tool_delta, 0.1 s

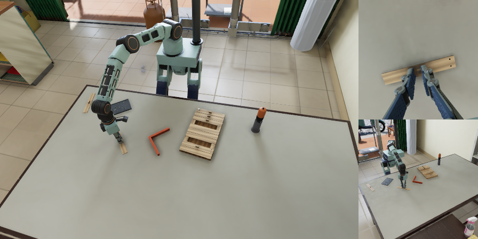R -419 997 631, 0 100 0, 43 0 -90, 17. Base. Camera 1025, -6 80 60, 100 8 0

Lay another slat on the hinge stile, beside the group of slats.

R500500496500500500494 B500500500
